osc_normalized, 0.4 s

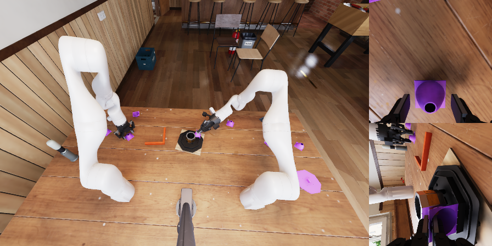R 434 -74 78, -51 77 -39, 22 -32 -92, 4. L 414 420 34, 0 0 -100, 78 -62 0, 59. Camera -85 4 819, 62 3 -79, 5 -100 0

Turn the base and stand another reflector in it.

[-0.004, -0.001, 0.006, -0.021, -0.016, -0.002, 1.00, 0.002, -0.001, -0.069, 0.000, 0.000, 0.000, -0.39]
